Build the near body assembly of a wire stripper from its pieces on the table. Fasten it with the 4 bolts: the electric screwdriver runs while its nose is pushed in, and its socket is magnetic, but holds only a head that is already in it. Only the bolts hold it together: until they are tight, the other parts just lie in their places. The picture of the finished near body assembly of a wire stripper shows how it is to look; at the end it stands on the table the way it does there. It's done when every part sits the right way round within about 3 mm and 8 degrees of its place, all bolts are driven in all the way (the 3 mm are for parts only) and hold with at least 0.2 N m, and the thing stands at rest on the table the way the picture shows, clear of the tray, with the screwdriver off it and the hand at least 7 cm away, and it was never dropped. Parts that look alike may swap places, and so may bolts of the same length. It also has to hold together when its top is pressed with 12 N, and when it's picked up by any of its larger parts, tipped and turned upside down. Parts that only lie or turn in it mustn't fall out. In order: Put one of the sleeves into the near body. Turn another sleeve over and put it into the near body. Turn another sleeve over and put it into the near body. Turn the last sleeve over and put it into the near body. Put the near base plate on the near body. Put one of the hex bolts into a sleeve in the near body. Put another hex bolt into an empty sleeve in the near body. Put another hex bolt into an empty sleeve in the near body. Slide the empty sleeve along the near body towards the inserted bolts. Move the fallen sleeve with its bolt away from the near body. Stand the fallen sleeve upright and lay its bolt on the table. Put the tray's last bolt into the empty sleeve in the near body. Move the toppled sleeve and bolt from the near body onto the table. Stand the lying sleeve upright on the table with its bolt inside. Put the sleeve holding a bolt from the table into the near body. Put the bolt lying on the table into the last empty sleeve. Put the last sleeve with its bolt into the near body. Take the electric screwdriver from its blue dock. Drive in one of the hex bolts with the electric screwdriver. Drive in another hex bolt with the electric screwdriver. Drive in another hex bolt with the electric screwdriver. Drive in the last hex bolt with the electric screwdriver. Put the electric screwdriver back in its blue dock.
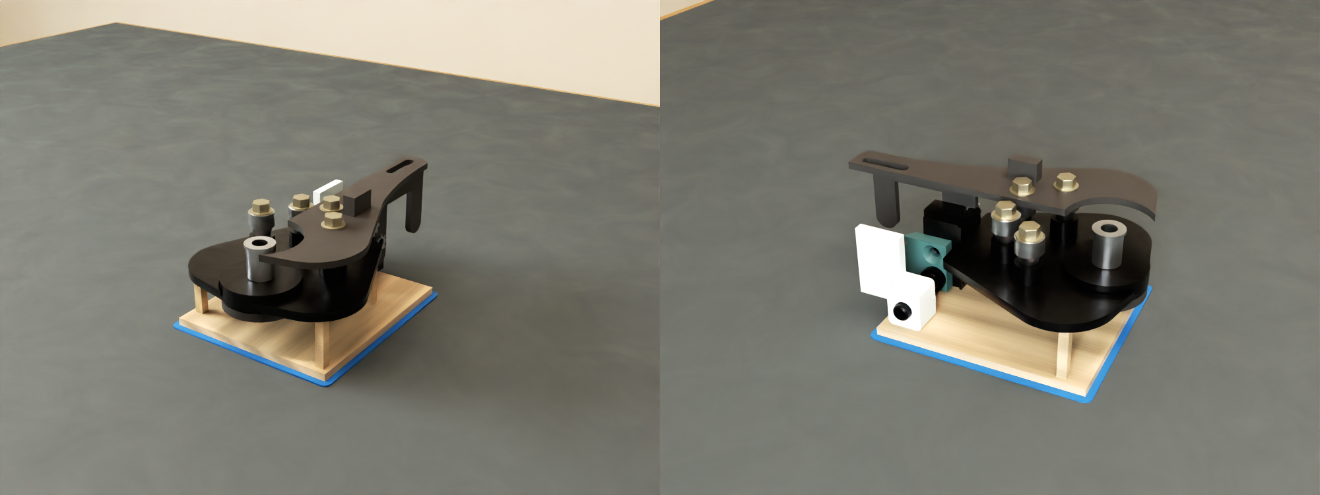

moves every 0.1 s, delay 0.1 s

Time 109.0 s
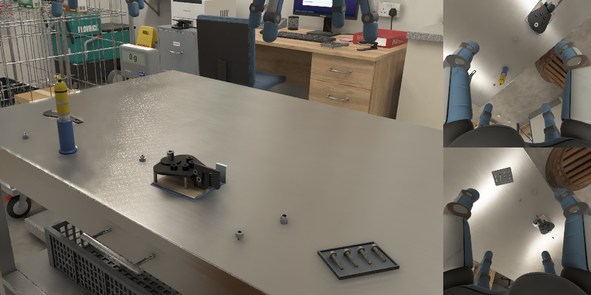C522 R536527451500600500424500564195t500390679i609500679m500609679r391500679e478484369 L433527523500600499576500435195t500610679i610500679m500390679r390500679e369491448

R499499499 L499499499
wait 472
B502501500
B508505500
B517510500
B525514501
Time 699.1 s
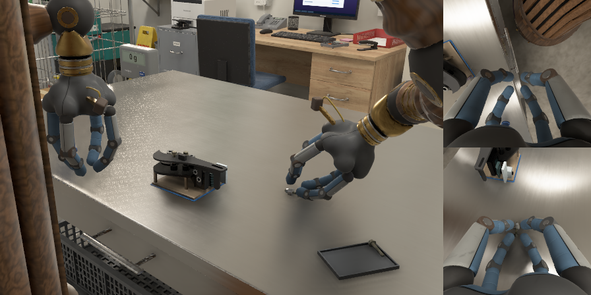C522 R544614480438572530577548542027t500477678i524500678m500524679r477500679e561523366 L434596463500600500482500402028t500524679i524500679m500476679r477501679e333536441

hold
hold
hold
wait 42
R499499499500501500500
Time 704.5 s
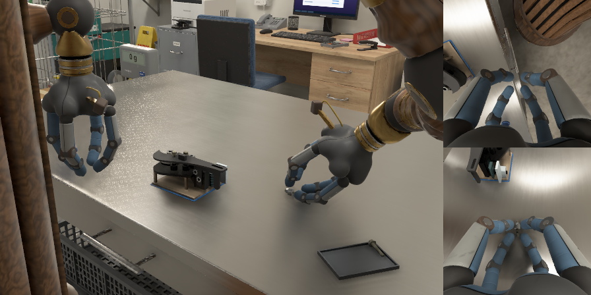C522 R544616479441572537581549533027t500477678i524500678m500524679r477500679e558525360 L434596463500600500482500402028t500524679i524500679m500476679r477501679e333536441

R498502499
Rt500503500i498500500m500497500r503500500
R499501499t500504500i496500500m500496500r505500500
R499502500t500504500
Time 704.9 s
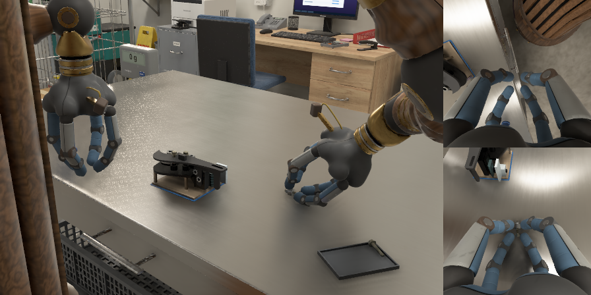C522 R544617479441572537581549533022t500479679i522500679m500521678r479500679e557526361 L434596463500600500482500402028t500524679i524500679m500476679r477501679e333536441

R499502500t500504500i496500500m500496500r505500500
R499502500t500504500i496500500m499501501r500501500
Rt500504500i496500500
Rt500504500i495500500
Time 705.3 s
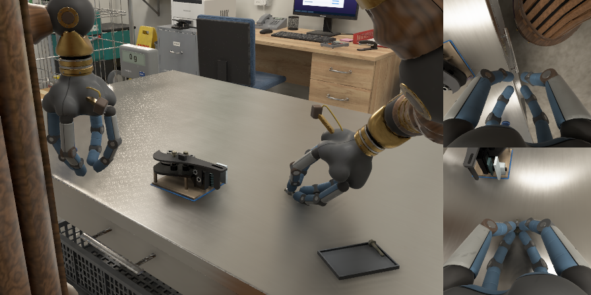C522 R544618479441572537581549532014t500484679i518500679m502517678r483498678e557526361 L434596463500600500482500402028t500524679i524500679m500476679r477501679e333536441

Rt500504500i495500500
Rt500504500i495500500
Rt500505500i495500500
Rt500505500i495500500
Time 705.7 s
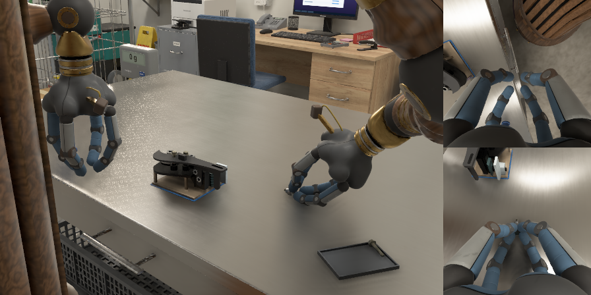C522 R544618479441572537581549532009t500489679i513500679m502517678r483498678e557526361 L434596463500600500482500402028t500524679i524500679m500476679r477501679e333536441

Rt500505500i494500499
Rt500501499i497499498m498501500r500502500
R498498500t500502498i495498497m498498500r503502499
R498497500
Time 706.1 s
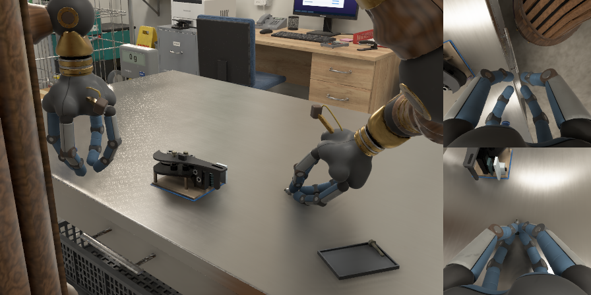C522 R544617479441572537581549532008t500490679i512502680m501518678r482498678e557526361 L434596463500600500482500402028t500524679i524500679m500476679r477501679e333536441

R498496500i495498497m499498499
R499495499
hold
hold
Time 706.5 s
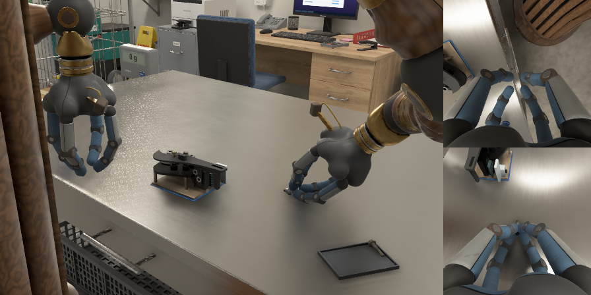C522 R544616479441572537581549533007t500491679i511502679m501518678r483498678e558526361 L434596463500600500482500402028t500524679i524500679m500476679r477501679e333536441

hold
hold
hold
R497497500497500496500
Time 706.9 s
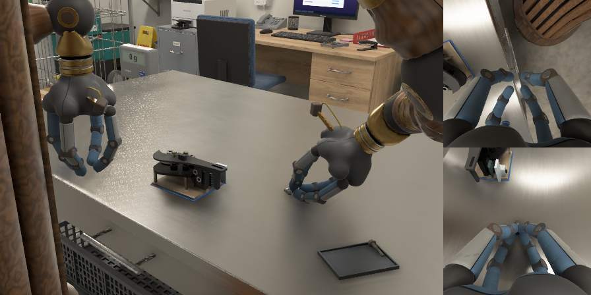C522 R544616479441572537581549533007t500491679i511502679m501518678r483498678e558526361 L434596463500600500482500402028t500524679i524500679m500476679r477501679e333536441

R496494501493500489500
R495493501491500486500e521481506
R494494502490500485500
R493495502490500485500
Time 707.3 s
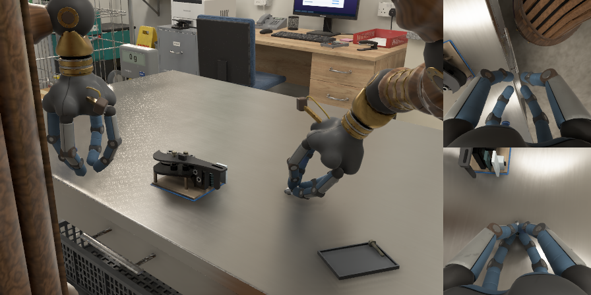C522 R543615480456586527589537527007t500491679i511502679m501518678r483498678e565519363 L434596463500600500482500402028t500524679i524500679m500476679r477501679e333536441

R493495503490501485500
R493495503490503485500
R492495504490504485500
R492495504490504486500
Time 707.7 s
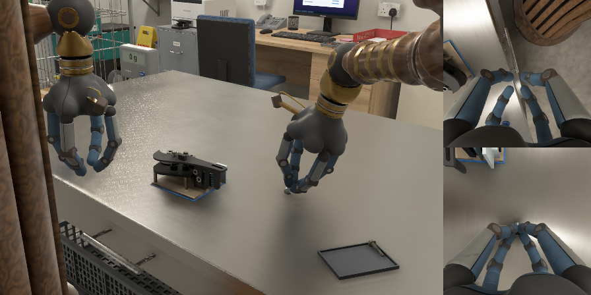C522 R541614481478596515596519519007t500491679i511502679m501518678r483499678e570514372 L434596463500600500482500402028t500524679i524500679m500476679r477501679e333536441

R492496504490504486500
R493497504489504486500e502496539
R492497505489504486500
R492498505489504486500
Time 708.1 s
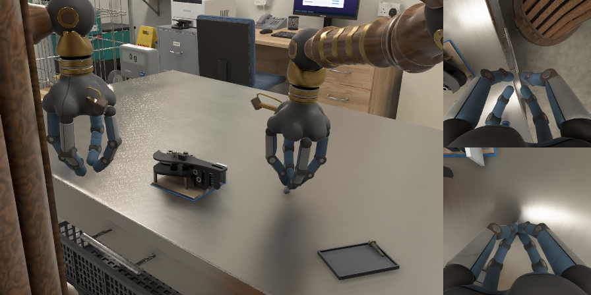C522 R539613483499600500599501512007t500491679i511502679m501518678r483499678e570513387 L434596463500600500482500402028t500524679i524500679m500476679r477501679e333536441

R491498504488504486500
R491498504488504486500
R492499505488504486500e484498550
R493501505487505487500
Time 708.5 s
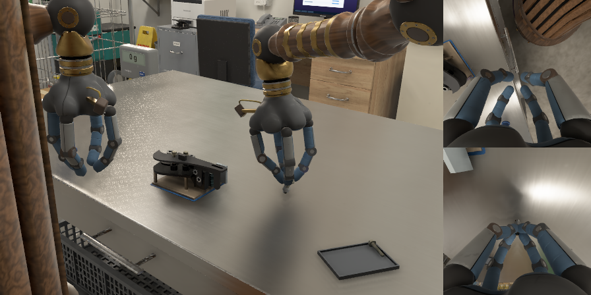C522 R536612484520596482598481507007t500491679i511502679m501518678r483499678e565513406 L434596463500600500482500402028t500524679i524500679m500476679r477501679e333536441

R494501505487505487500
R493502504487504487500
R494502505488503487500
R494503505487504488500
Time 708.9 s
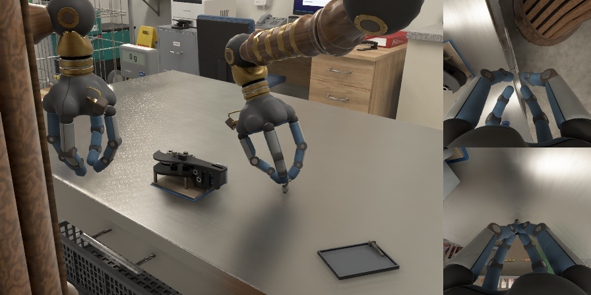C522 R535613486536586463593464506007t500491679i511502679m501518678r483499678e553513426 L434596463500600500482500402028t500524679i524500679m500476679r477501679e333536441

R495503505487504488500
R496502503491503491500
R497500501
hold
